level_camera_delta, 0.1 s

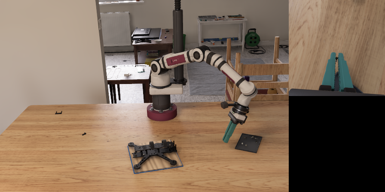R 319 767 1293, -39 92 -7, -12 3 99, 6. Camera 830, -2 38 92, 100 6 0

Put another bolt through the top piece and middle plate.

R449495498495504522494
